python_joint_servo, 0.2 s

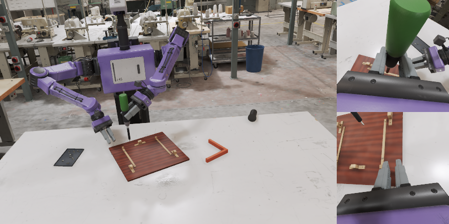R joints 104 58 53 122 27 39 64, 534 -148 830, 62 36 -69, 41 -91 -10, 16. L joints 130 11 34 86 56 -30 85, 614 -56 994, 31 -81 -50, -93 -36 1, 31. Torso joints 676. Base. Camera 1825 -63 1562, -89 15 -43, 20 98 -7
right.servo_j([1.818, 1.018, 0.930, 2.137, 0.471, 0.674, 1.113])
right.gripper.move(0.016)
left.servo_j([2.264, 0.186, 0.588, 1.503, 0.983, -0.523, 1.489])
left.gripper.move(0.031)
torso.move(0.676)
base.move(0.000, 0.000, 0.000)

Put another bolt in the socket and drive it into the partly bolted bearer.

right.servo_j([1.963, 1.030, 0.842, 2.065, 0.939, 0.726, 0.824])
right.gripper.move(0.012)
left.servo_j([2.078, 0.083, 0.544, 1.166, 0.962, -0.686, 1.600])
left.gripper.move(0.000)
torso.move(0.677)
